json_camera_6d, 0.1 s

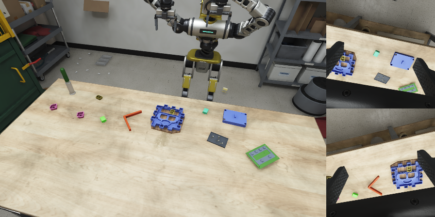R 17 -517 1244, 0 70 71, 97 17 -17, 110. L 330 -510 1179, 0 71 71, 97 17 -17, 110. Base. Camera 983, 0 -71 -71
{"right": {"position": [0.017, -0.517, 1.244], "rotation": [0.237, -0.691, 0.682, 0.971, 0.168, -0.168], "gripper": 0.110}, "left": {"position": [0.330, -0.510, 1.179], "rotation": [0.241, -0.687, 0.686, 0.971, 0.167, -0.173], "gripper": 0.110}, "base": [0.000, 0.000, 0.000]}

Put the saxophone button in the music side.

{"right": {"position": [0.011, -0.522, 1.250], "rotation": [0.263, -0.687, 0.678, 0.965, 0.186, -0.186], "gripper": 0.110}, "left": {"position": [0.323, -0.511, 1.180], "rotation": [0.266, -0.682, 0.681, 0.964, 0.185, -0.191], "gripper": 0.110}, "base": [0.000, 0.000, -0.031]}
